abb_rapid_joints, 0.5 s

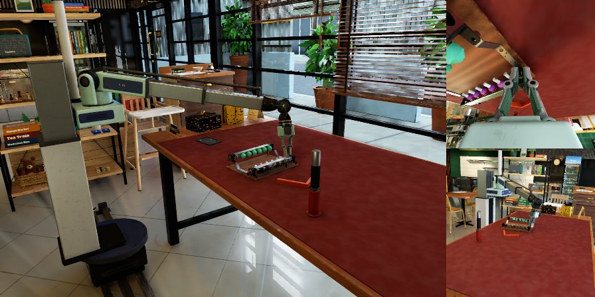R joints 41 81 269 267 -15 -77 77, 772 -700 47, -10 -26 -96, 91 -41 2, 8. Torso joints 685. Base. Camera -262 -1909 593, 46 83 -31, 87 -50 -4
MoveAbsJ [40.8,81.4,268.5,266.9,-14.9,-76.6,76.8], vmax, fine, tool0;
g_MoveTo 8.3;
Set_torso [685.0];
Set_base [0.0,0.0,0.0];

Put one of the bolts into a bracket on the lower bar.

MoveAbsJ [40.8,81.1,267.0,265.4,-15.3,-75.8,77.1], vmax, fine, tool0;
g_MoveTo 6.6;
Set_base [0.1,-0.1,0.0];
